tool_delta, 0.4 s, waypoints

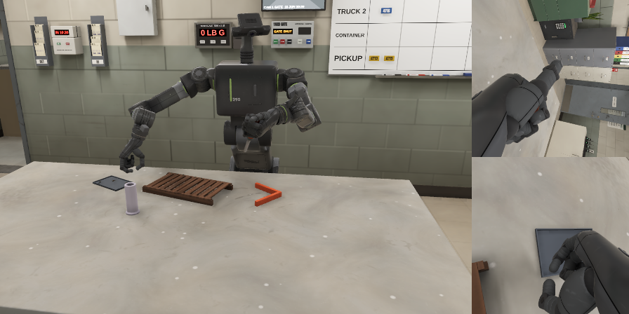R -412 565 1545, 25 97 -4, -92 22 -32, 3, tips 17 34 106, 18 60 108, 7 44 74, -10 40 66, -22 39 59. L 1 268 1235, -96 -29 -5, 13 -59 80, 0, tips 68 -94 80, 21 -39 70, 5 -32 61, -11 -31 60, -28 -41 71. Base. Camera 618, 0 31 95, 100 1 0

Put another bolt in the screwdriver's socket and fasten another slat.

R464555493475488507501t500500500i500500500m500500500r500500500l500500500 L505499500502500500500t497499500i500498495m500496496r500497496l500499498 B500500500
